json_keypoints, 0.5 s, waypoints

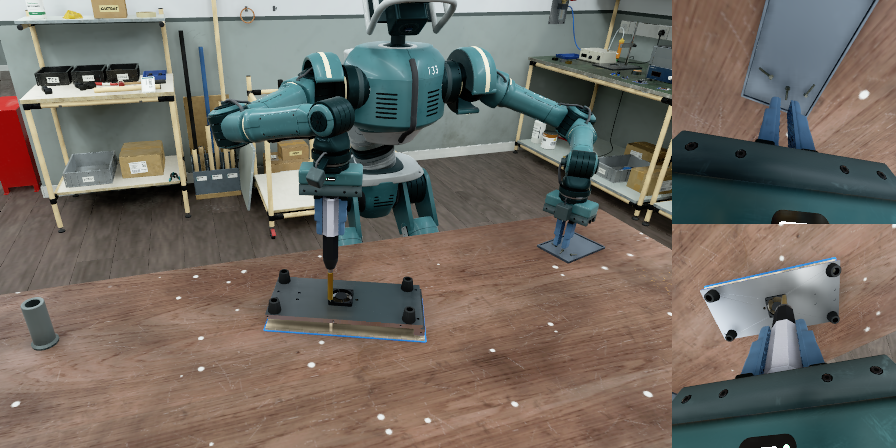R 506 -320 218, 0 0 -100, -35 -94 0, 29. L 416 314 38, 0 1 -100, 92 39 0, 11. Base. Camera 1293 -551 656, -85 26 -47, 29 96 1
{"right": {"points": [505.6, -319.9, 338.0, 514.6, -297.4, 217.9, 497.5, -343.5, 218.1]}, "left": {"points": [416.6, 313.3, 157.9, 430.1, 320.5, 37.9, 402.0, 308.4, 37.9]}, "base": [0.0, 0.0, 0.000]}

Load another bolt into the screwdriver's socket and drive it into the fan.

{"right": {"points": [505.8, -320.1, 333.1, 509.6, -311.0, 213.0, 502.5, -329.9, 213.1]}, "left": {"points": [416.6, 313.1, 157.8, 430.1, 320.3, 37.8, 402.0, 308.2, 37.8]}}
